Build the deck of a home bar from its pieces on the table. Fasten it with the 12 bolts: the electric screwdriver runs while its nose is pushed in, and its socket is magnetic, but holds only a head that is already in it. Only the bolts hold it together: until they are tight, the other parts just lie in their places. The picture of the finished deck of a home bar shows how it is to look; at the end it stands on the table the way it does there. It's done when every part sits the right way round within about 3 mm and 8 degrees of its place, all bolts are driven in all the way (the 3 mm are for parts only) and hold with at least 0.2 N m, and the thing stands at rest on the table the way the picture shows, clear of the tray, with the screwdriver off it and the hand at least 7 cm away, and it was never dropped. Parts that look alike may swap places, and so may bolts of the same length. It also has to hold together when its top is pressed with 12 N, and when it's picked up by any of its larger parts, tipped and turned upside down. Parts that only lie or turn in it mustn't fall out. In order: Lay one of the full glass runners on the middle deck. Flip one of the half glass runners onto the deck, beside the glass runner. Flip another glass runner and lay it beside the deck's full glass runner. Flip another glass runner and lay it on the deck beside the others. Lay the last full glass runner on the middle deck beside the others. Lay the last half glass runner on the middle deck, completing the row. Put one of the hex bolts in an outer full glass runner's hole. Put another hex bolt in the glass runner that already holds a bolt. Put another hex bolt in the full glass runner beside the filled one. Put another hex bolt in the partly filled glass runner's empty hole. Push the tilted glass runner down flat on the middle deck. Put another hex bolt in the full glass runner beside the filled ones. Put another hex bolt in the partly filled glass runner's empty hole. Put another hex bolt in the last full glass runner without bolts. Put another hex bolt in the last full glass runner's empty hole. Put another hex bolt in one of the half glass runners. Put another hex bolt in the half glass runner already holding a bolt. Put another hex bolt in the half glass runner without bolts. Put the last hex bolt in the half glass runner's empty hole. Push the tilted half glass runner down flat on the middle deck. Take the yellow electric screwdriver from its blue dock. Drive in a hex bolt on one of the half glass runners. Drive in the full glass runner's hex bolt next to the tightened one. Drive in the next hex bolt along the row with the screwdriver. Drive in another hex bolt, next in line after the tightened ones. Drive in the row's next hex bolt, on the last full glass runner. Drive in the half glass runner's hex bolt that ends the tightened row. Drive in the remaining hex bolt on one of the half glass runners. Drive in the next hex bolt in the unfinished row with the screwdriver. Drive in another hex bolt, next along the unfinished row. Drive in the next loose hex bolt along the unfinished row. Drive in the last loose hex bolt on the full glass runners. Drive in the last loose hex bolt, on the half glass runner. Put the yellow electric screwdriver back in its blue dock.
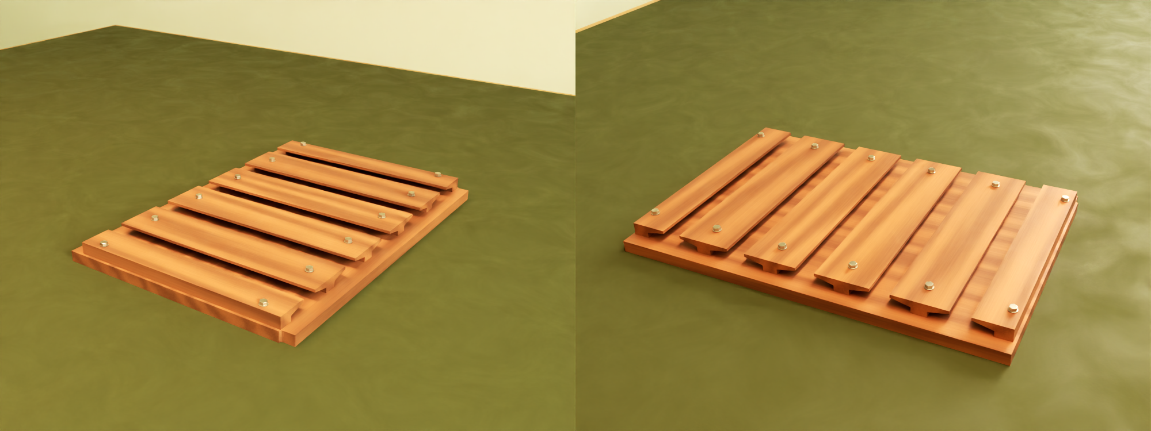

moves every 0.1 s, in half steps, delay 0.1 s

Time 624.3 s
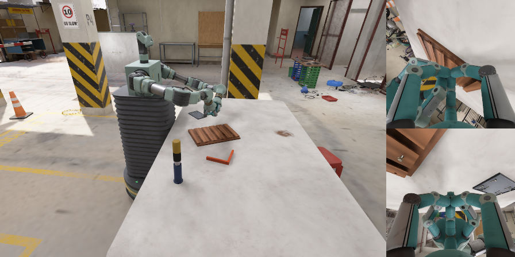C527 R538652604525582551441471575001t500491630i507503629m493504629e484588517 L538655604467566432529575559000t500508632i507496631m493497631e506620693

Rt500500501i500501501
Rm501500500
hold
Rt500501500i498499500m502499499
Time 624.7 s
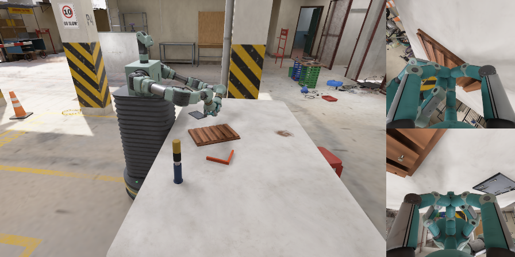C527 R538652604525582551441471575001t500491631i508504630m493504630e484588517 L538655604467566432529575559000t500508632i507496631m493497631e506620693

hold
hold
hold
hold
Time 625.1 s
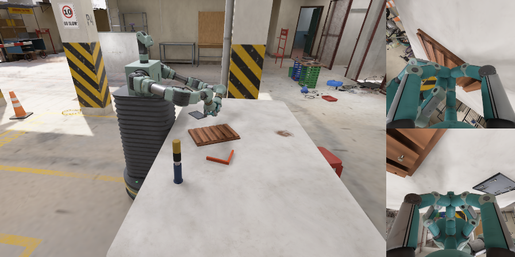C527 R538652604525582551441471575001t500491631i507504630m493504631e484588517 L538655604467566432529575559000t500508632i507496631m493497631e506620693

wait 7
Ri498500500
Rm503498498
hold
Ri498500499
hold
hold
